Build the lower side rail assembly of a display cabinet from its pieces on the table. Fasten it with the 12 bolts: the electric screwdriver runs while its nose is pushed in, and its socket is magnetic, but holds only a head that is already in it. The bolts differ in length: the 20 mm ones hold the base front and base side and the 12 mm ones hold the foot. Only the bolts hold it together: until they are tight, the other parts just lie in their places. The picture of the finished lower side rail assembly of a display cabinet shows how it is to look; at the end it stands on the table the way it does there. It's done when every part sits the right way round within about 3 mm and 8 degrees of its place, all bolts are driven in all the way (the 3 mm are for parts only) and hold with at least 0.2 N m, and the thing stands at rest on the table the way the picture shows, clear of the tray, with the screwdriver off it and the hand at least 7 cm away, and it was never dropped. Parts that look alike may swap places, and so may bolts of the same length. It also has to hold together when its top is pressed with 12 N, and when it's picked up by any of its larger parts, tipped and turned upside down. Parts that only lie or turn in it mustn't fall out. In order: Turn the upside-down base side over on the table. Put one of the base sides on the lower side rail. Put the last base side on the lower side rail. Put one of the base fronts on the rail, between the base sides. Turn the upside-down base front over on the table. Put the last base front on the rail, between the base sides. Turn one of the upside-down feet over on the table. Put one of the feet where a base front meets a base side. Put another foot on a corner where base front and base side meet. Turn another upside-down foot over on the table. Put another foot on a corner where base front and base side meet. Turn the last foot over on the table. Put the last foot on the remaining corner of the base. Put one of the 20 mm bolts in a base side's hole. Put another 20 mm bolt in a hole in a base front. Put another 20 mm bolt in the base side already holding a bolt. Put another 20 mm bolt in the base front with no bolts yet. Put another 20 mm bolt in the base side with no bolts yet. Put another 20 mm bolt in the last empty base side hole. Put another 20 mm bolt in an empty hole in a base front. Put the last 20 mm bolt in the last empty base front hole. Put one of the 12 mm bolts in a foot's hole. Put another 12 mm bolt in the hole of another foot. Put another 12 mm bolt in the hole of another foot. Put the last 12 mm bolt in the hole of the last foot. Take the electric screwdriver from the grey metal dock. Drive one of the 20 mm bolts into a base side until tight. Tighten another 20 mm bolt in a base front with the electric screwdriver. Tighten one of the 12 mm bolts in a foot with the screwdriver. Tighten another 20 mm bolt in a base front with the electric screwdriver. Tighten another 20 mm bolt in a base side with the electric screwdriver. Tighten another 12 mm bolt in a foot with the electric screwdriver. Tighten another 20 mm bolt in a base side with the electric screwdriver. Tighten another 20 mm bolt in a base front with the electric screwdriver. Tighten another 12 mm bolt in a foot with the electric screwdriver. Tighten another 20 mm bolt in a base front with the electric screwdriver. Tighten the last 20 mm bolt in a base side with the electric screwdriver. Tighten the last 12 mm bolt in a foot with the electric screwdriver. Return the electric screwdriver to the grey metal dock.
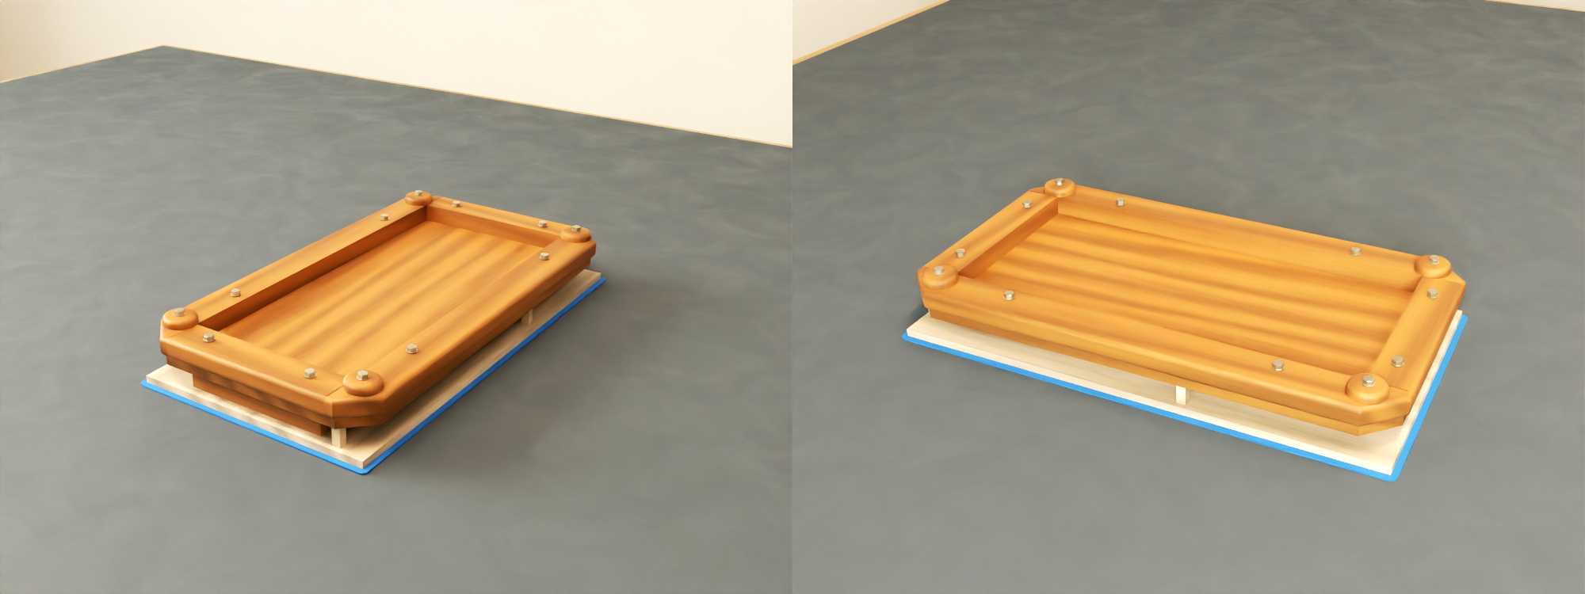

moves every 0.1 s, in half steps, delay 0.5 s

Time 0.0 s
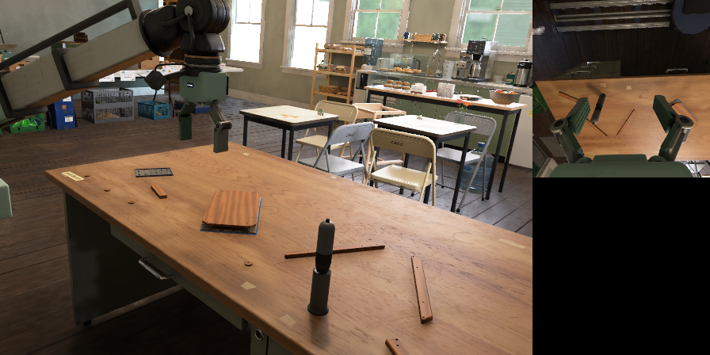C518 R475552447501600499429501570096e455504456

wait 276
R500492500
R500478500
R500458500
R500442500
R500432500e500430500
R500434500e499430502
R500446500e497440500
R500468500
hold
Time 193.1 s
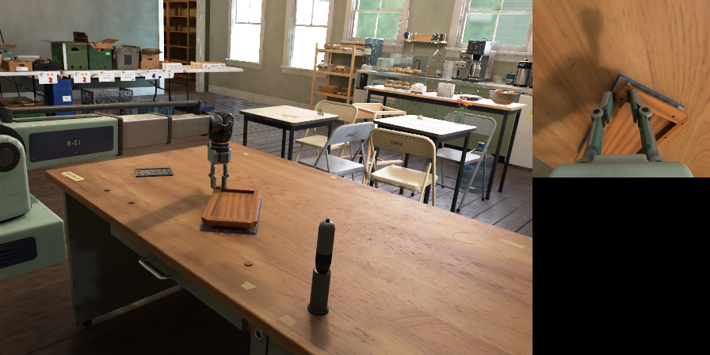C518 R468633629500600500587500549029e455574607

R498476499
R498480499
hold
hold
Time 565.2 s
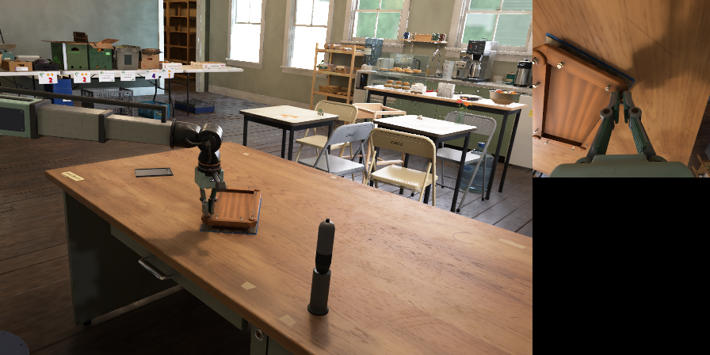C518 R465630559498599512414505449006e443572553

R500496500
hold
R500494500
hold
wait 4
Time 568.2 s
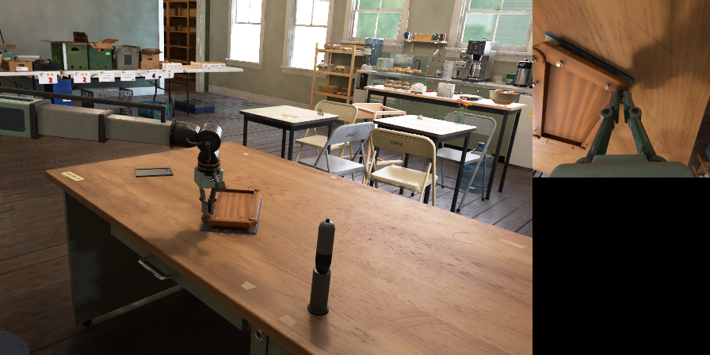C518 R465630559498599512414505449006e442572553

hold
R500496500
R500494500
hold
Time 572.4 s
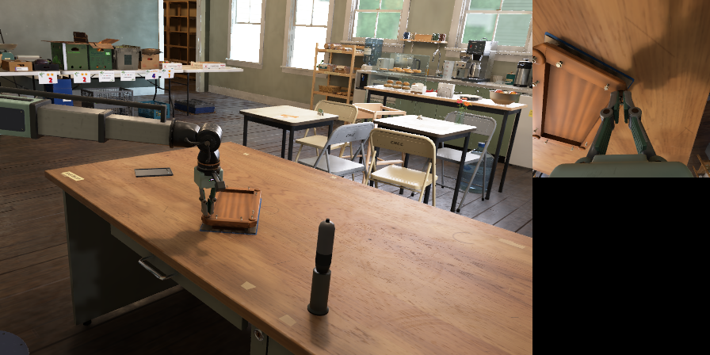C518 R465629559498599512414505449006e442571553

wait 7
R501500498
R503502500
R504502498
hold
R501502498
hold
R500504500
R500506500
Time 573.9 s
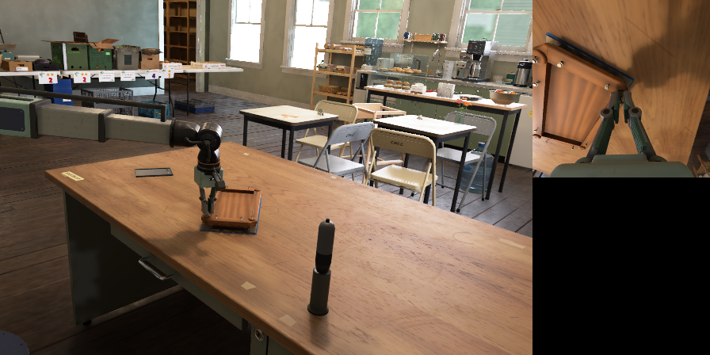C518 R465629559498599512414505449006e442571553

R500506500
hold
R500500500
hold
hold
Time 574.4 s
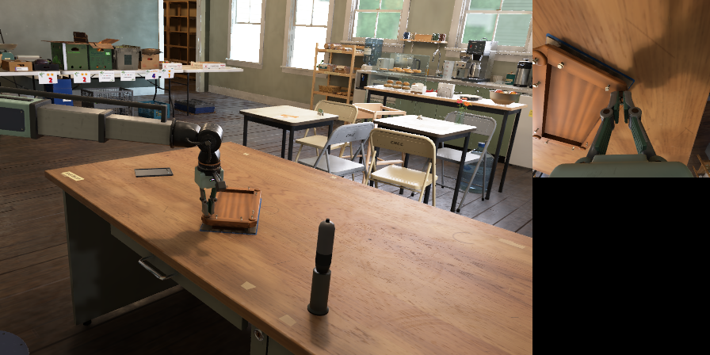C518 R465629559498599512414505449006e443572553

hold
hold
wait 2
R500498500
R500496500
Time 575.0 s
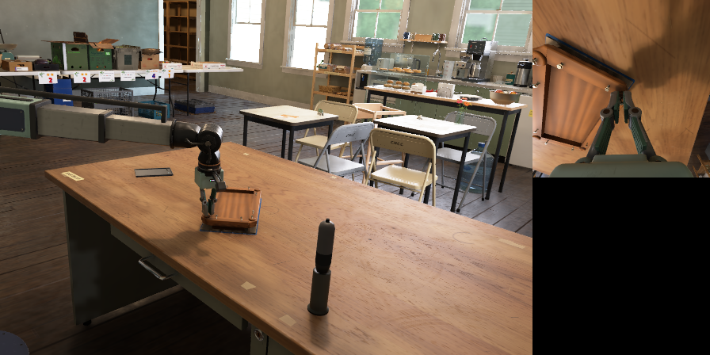C518 R465630559498599512414505449006e443572553

hold
R500496500
hold
hold
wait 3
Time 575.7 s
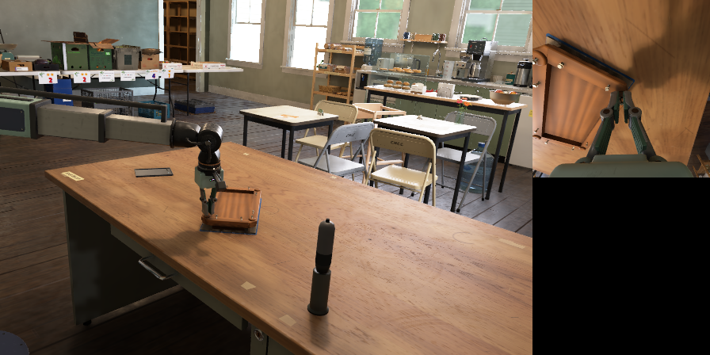C518 R465629559498599512414505449006e443571553

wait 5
R502500501
R502502501
R500502503
R500504503
hold
hold
R500502500
R500504500
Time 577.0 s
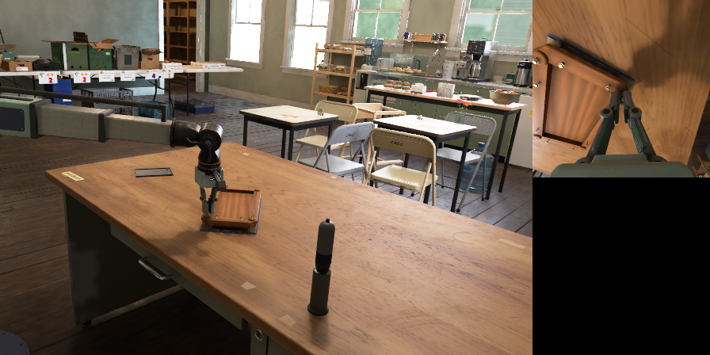C518 R465629559498599512414505449006e443571553

R500506500
hold
R500500500
hold
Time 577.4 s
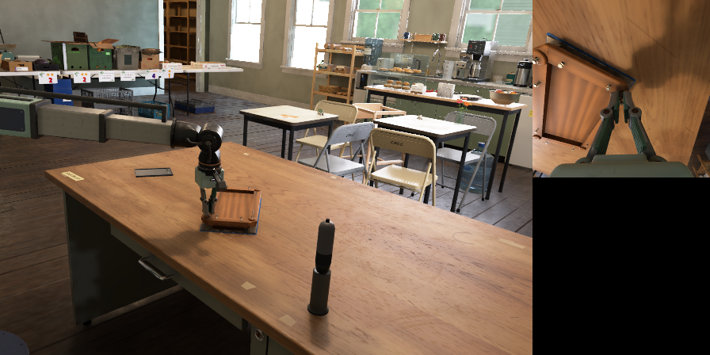C518 R465630559498599512414505449006e443571553

hold
hold
hold
hold
hold
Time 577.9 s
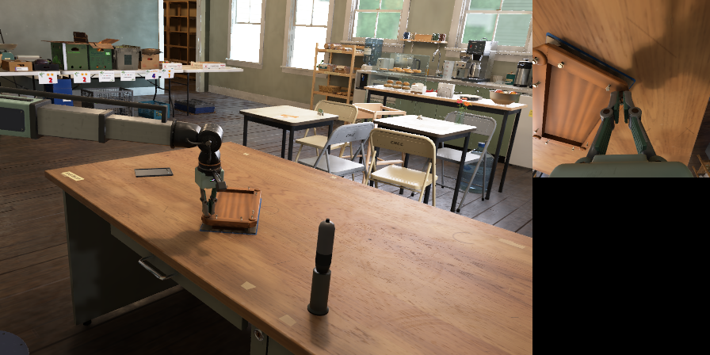C518 R465630559498599512414505449006e443572553

hold
R500498500
R500496500
hold
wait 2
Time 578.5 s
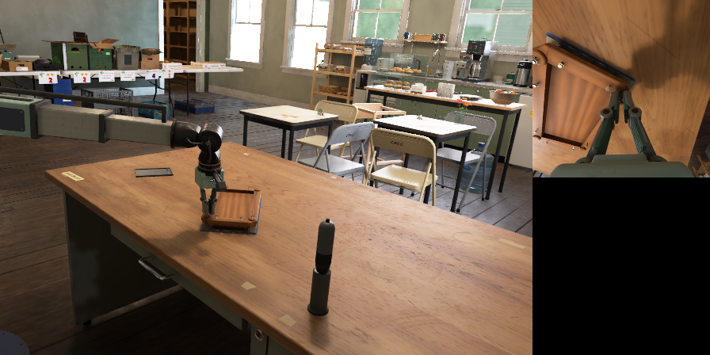C518 R465630559498599512414505449006e443572553

hold
hold
hold
hold
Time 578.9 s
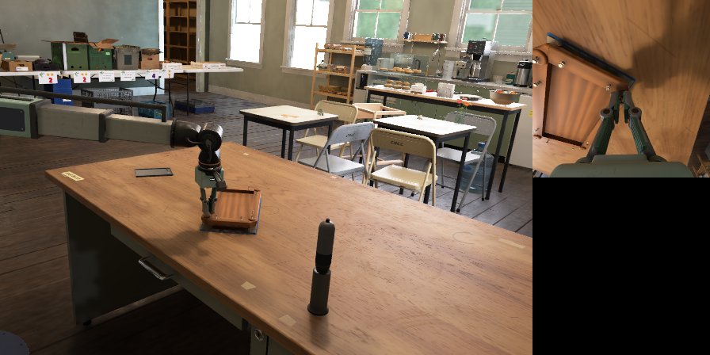C518 R465629559498599512414505449006e443571553

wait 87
R500500500499500504500
R498500499497500510500
R498500499496500517500
R498500499495500518500
R498500499495500514500
R498500499496500509500
hold
R500502500
R500506500
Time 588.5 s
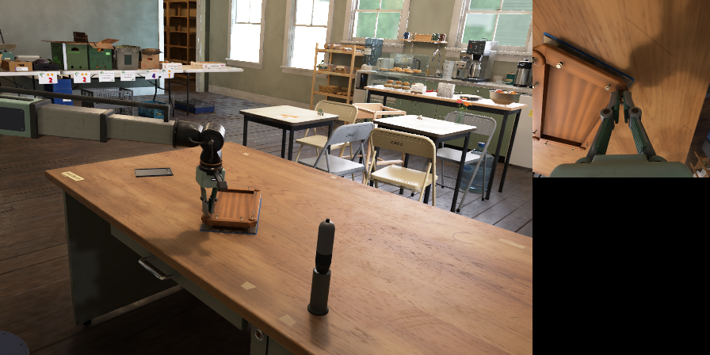C518 R465629559493599511414499449006e446571554

hold
R500506500
hold
R500504500
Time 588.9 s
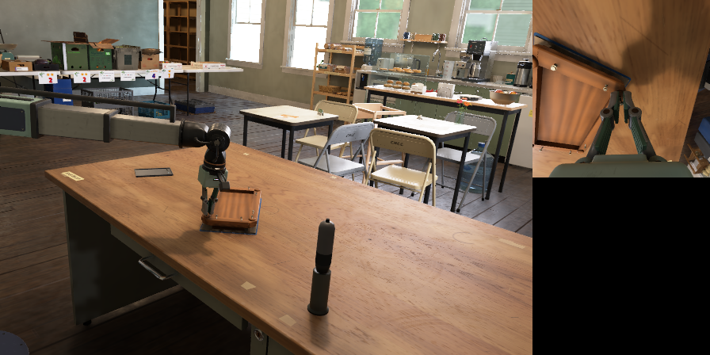C518 R465629559488599509414494449006e448571554

R501502498
R500502497
hold
R498502499
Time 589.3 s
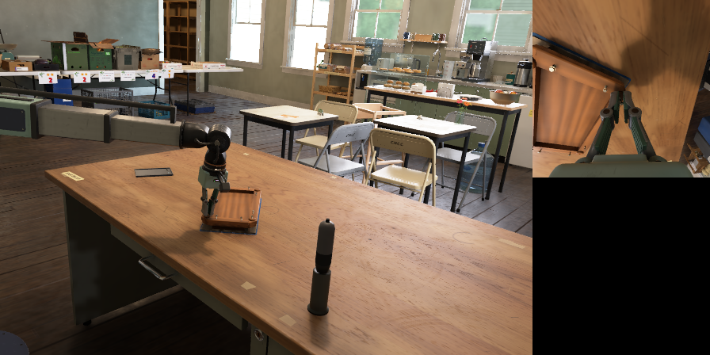C518 R465630559487599509414494449006e448572555

R500504500
hold
R500504500
hold
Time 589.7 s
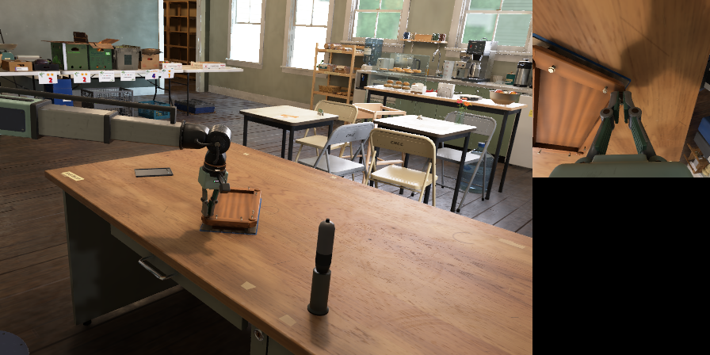C518 R465630559488599509414494449006e448572554

hold
hold
hold
hold
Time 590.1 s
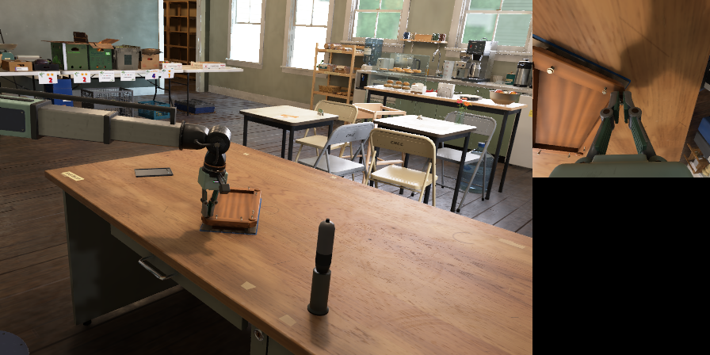C518 R465631559488599509414494449006e448573554

hold
hold
hold
hold
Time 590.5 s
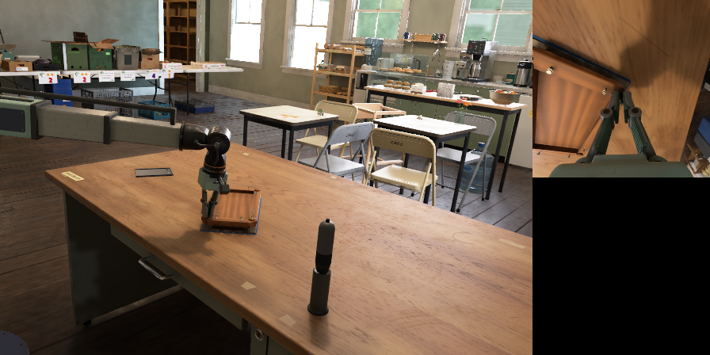C518 R465631559488599509414494449006e448573554

R500500500500500500514
R500500500500500500503
hold
R500500500502500497500
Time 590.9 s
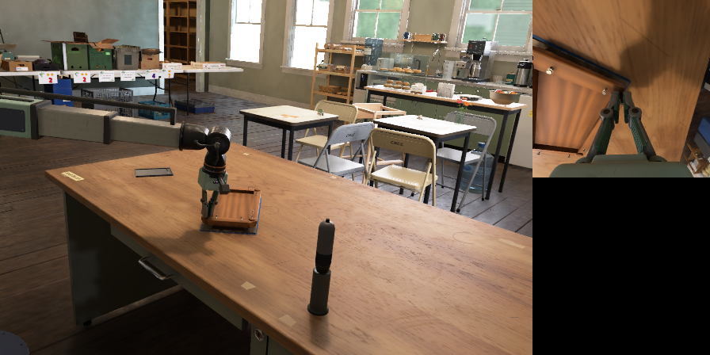C518 R465631559488599509414494449006e448573554

R500500500502500494500
R500500500504500491500
R502500501504500488500
R502500501
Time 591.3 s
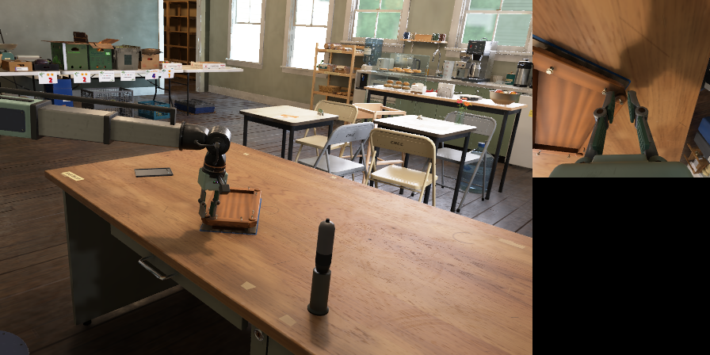C518 R465631559488599509414494449008e448573554

R500500500502500494492
R500500500
hold
hold
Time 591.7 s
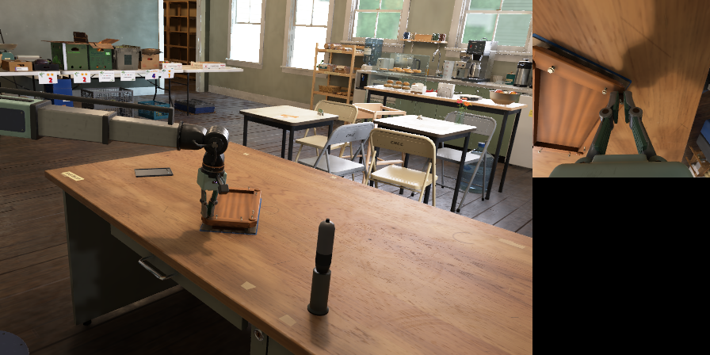C518 R465631559493599511414499449008e446573553

hold
hold
hold
hold
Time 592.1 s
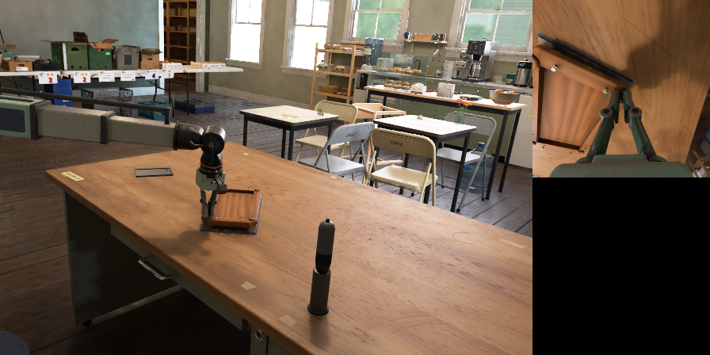C518 R465631559494599511414501449006e445573553

hold
hold
hold
hold
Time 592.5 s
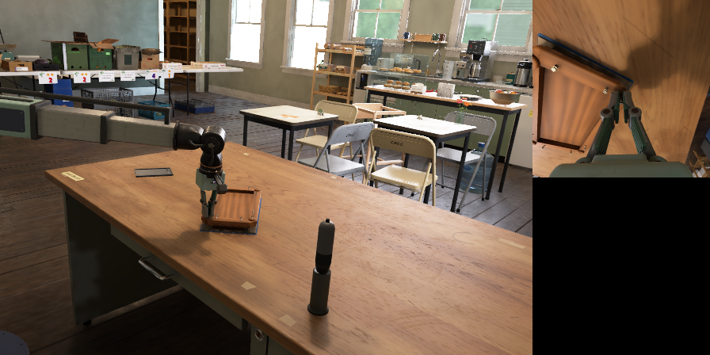C518 R465631559494599511414501449006e445573553

hold
hold
hold
hold
hold
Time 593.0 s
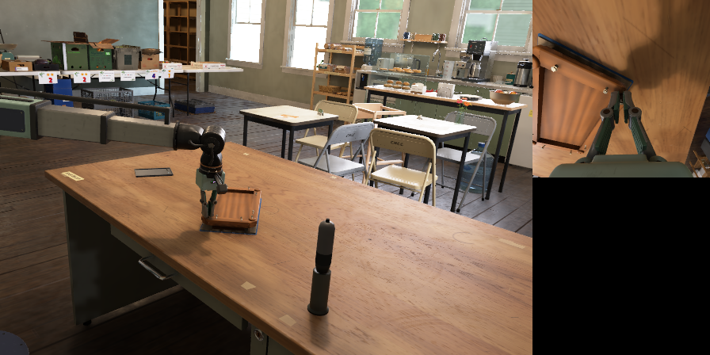C518 R465631559494599511414501449006e445573553

hold
hold
hold
hold
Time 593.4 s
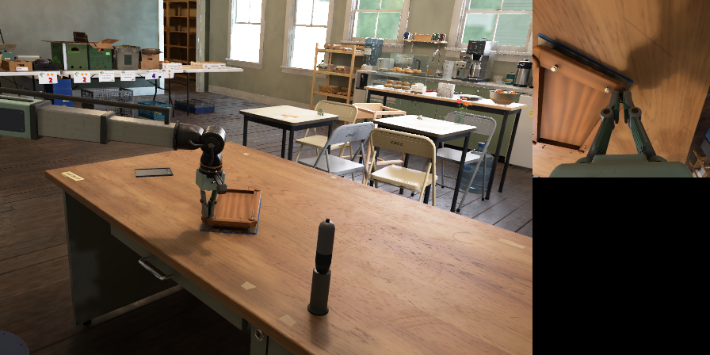C518 R465631559494599511414501449006e445573553

hold
hold
hold
hold
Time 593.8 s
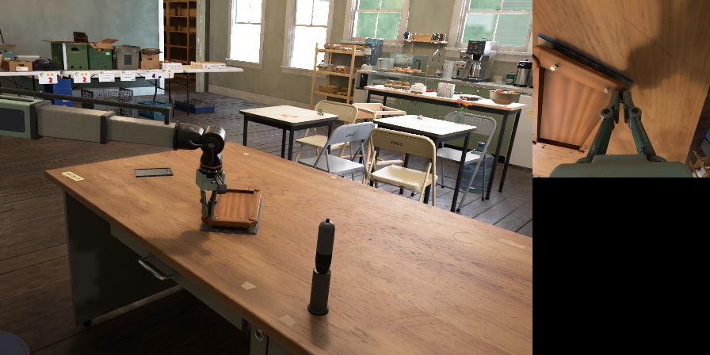C518 R465631559494599511414501449006e445573553

hold
hold
hold
hold
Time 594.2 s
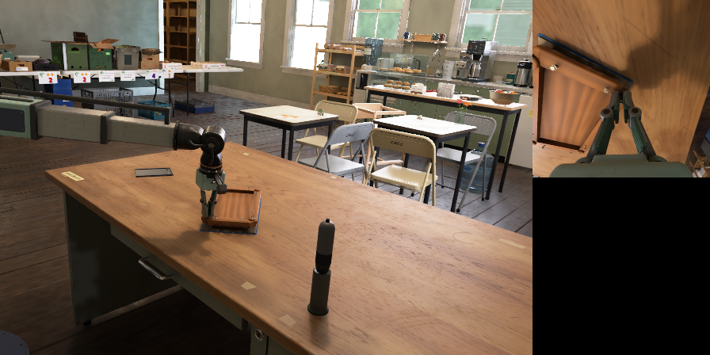C518 R465631559494599511414501449006e445573553

hold
hold
hold
hold
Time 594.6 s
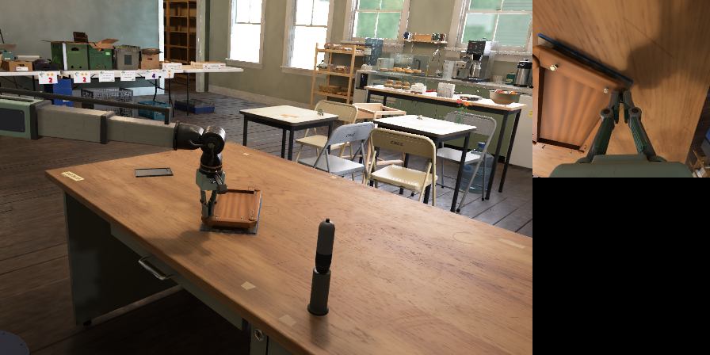C518 R465631559494599511414501449006e445573553

hold
hold
hold
hold
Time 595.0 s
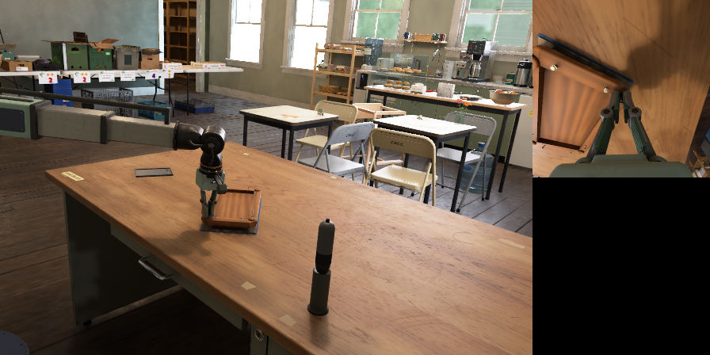C518 R465631559494599511414501449006e445573553

hold
hold
hold
hold
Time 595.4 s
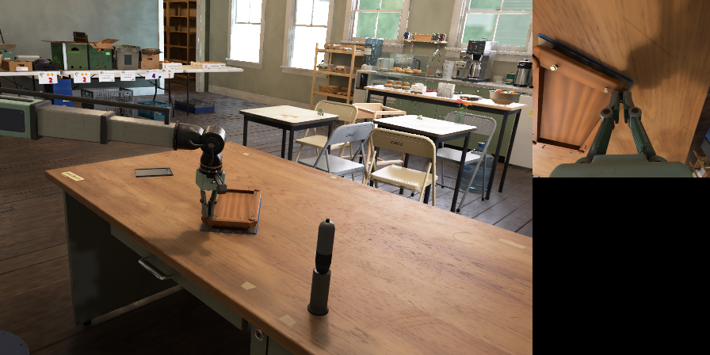C518 R465631559494599511414501449006e445573553

hold
hold
hold
hold
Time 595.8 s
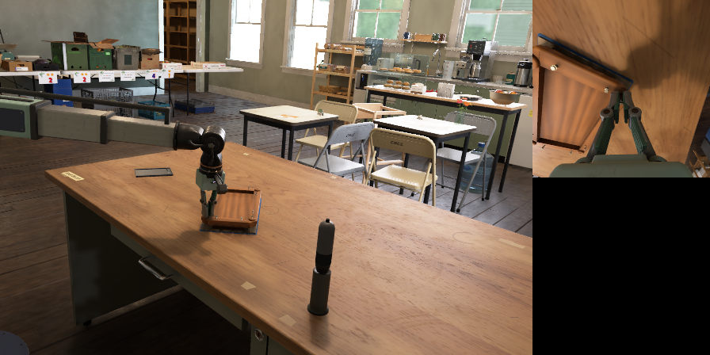C518 R465631559494599511414501449006e445573553

hold
hold
hold
hold
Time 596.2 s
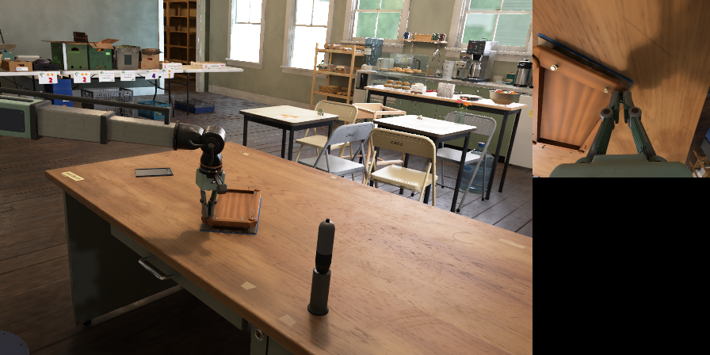C518 R465631559494599511414501449006e445573553

hold
hold
hold
hold
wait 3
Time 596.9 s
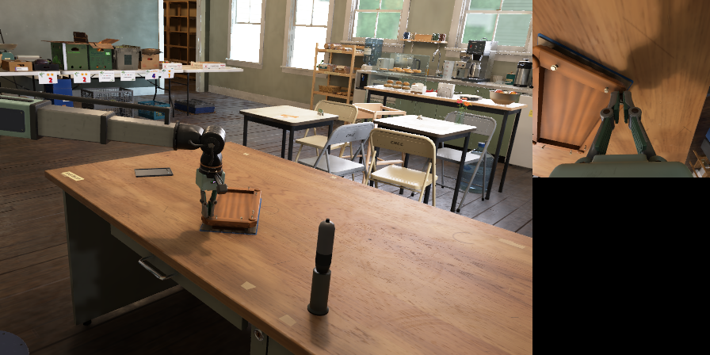C518 R465631559494599511414501449006e445573553

hold
hold
hold
hold
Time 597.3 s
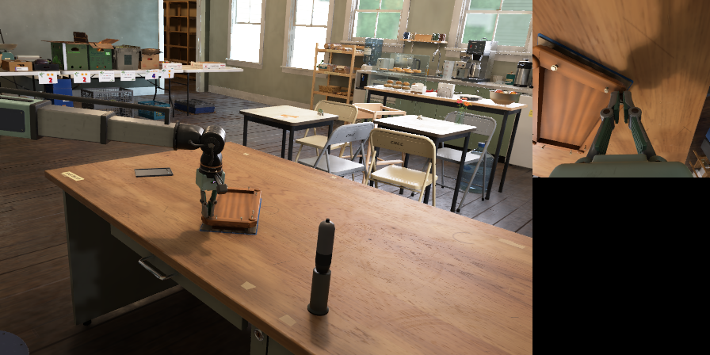C518 R465631559494599511414501449006e445573553

hold
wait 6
R499502502
hold
R499504502
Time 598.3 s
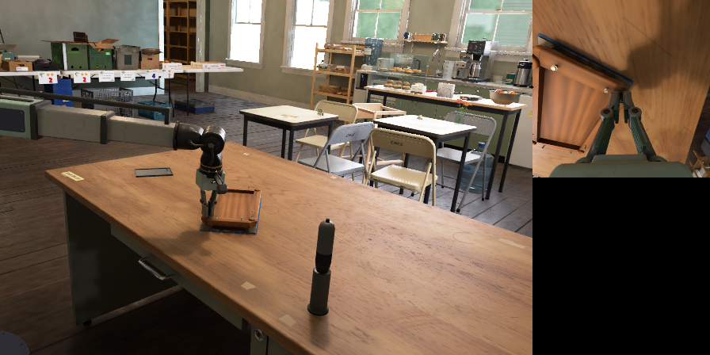C518 R465631559494599511414501449006e445573553

R498504499
hold
R497504500
hold
R499504502
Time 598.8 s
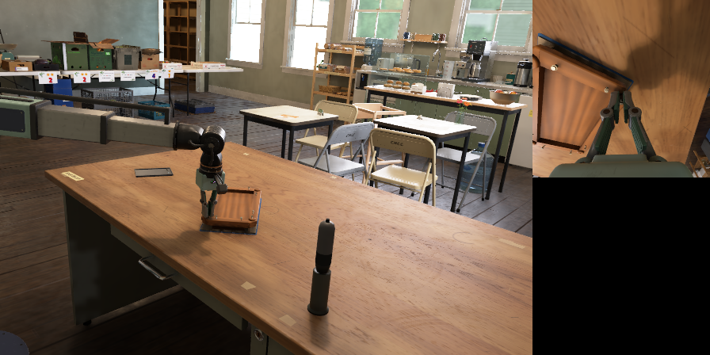C518 R465631559494599511414501449006e445573553

R500502503
hold
hold
R499502502
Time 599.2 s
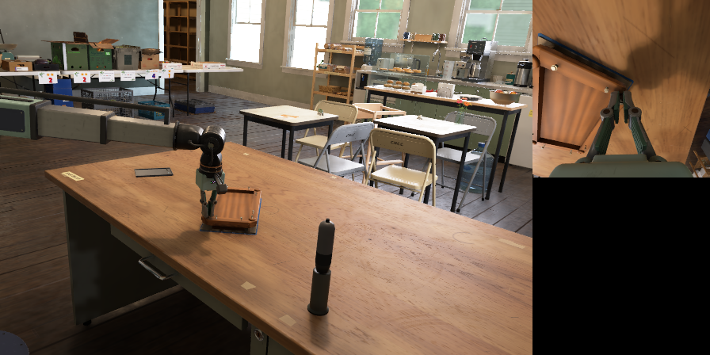C518 R465631559495599511414501449006e444573553

R496502502
hold
hold
R498504503
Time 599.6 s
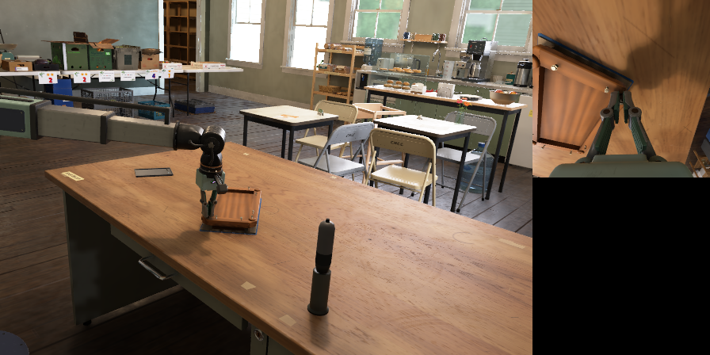C518 R465631559494599511414501449006e445573553

R499504504
R499502504
hold
hold
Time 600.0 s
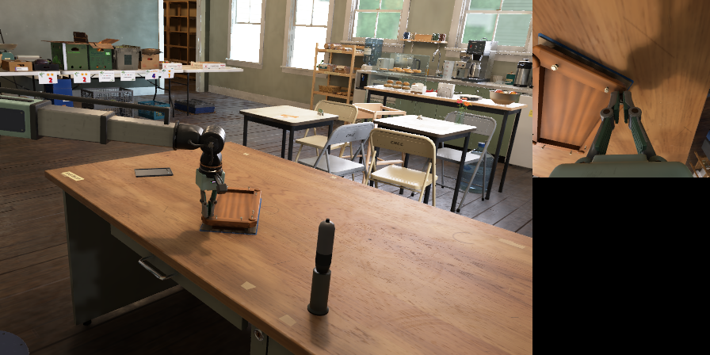C518 R465631559495599511414501449006e444573553

R497502505
R497504505
hold
hold
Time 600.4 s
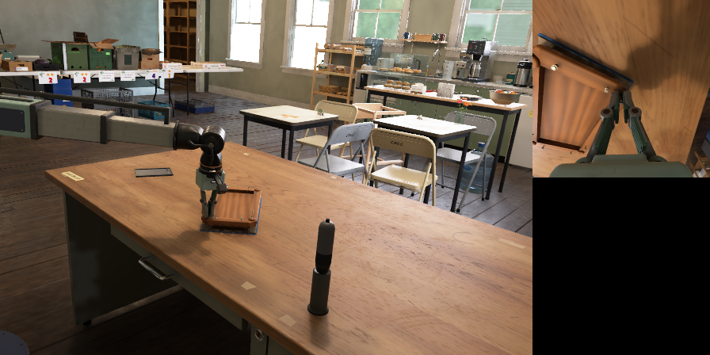C518 R465631559495599511414501449006e444573554

hold
hold
hold
hold
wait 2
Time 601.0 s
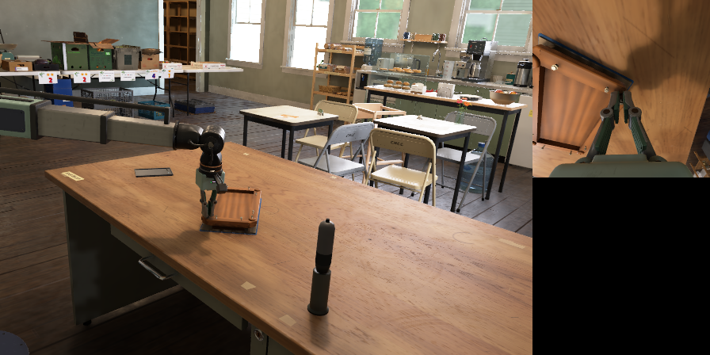C518 R465631559495599511414501449006e444573554

R498504503
R499502502507500505500
R501502498510500507500
R501502498510500507500
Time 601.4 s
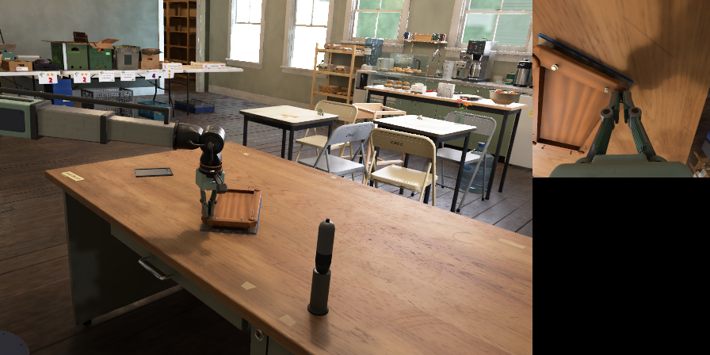C518 R465631559495599511414501449006e444573554

R501502498507500505514
R500500500502500501503
hold
hold
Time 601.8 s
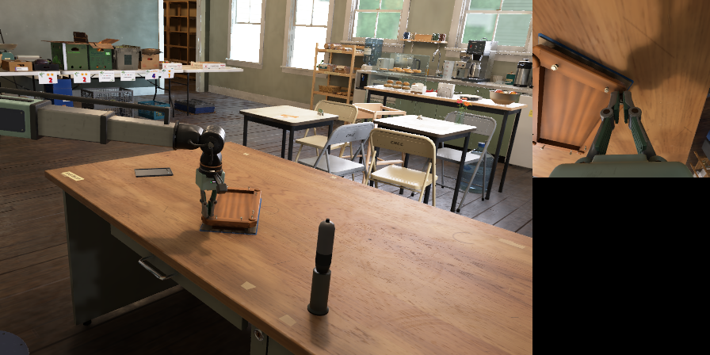C518 R465631559493599513414501449006e445573553

hold
hold
hold
hold
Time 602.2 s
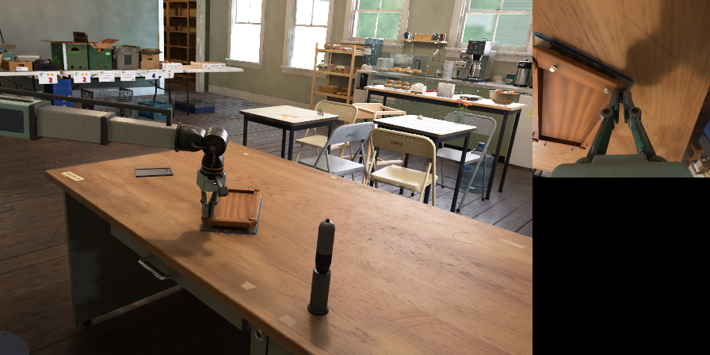C518 R465631559492599515414500449022e446573551

hold
hold
hold
hold
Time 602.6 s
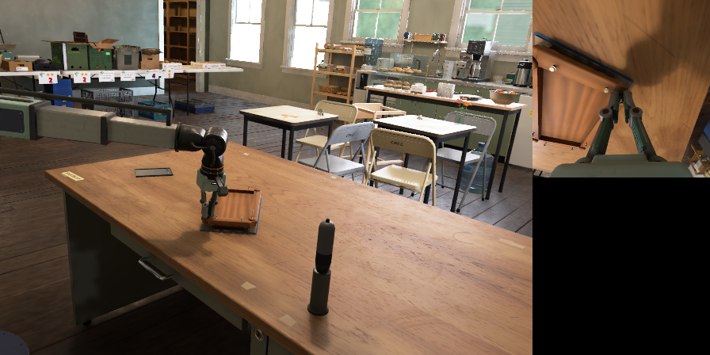C518 R465631559492599515414501449008e446573551

hold
hold
hold
hold
